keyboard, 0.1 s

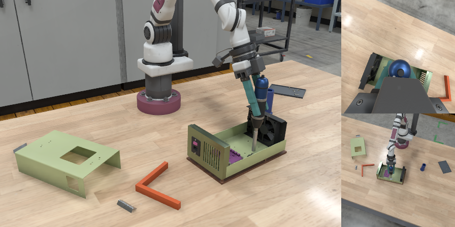R 238 405 856, 32 91 -27, -65 0 -76, 34. Camera 583, 0 44 90, 100 0 0

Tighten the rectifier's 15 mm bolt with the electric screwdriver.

> x33
